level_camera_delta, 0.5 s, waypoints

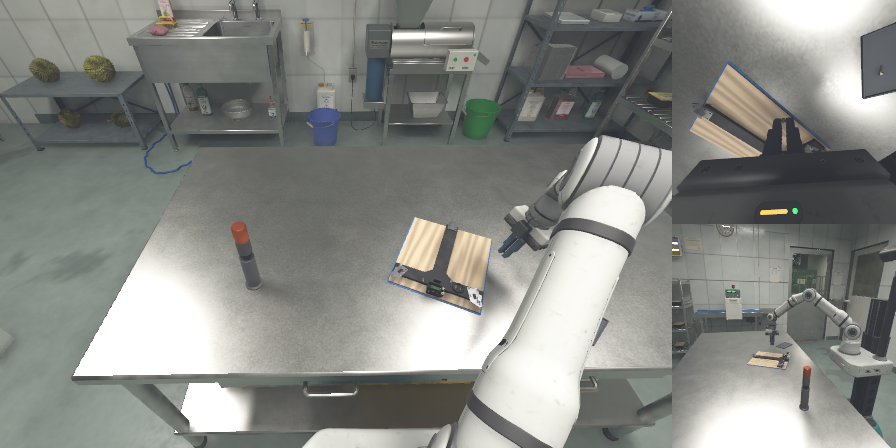R 458 652 585, -28 96 3, 39 14 -91, 6. Base. Head 0 43. Camera 731, 0 69 73, 100 0 0

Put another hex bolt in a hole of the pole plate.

R415510613522471445497 B500500500
